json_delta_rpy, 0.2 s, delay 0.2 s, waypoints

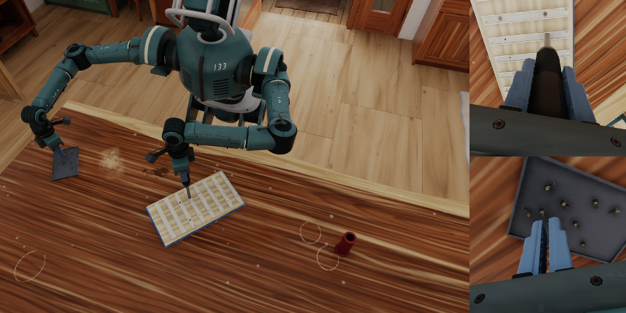R 431 -517 34, 0 0 -100, 39 92 1, 5. L 446 43 165, 1 0 -100, -86 -51 0, 28. Base. Camera 978 407 1072, -57 -20 -80, -32 95 -1

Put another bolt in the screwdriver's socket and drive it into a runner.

{"right": {"position": {"x": 0.4, "y": -2.0, "z": -6.2}, "rotation": {"roll": -0.3, "pitch": 0.1, "yaw": -0.1}, "grip": 0.07}, "left": {"position": {"x": -0.5, "y": 0.1, "z": -6.4}, "rotation": {"roll": 0.3, "pitch": 0.2, "yaw": -0.2}, "grip": 0.00}, "base": {"forward": 0.0, "left": -0.1, "turn_left": 0.0}}
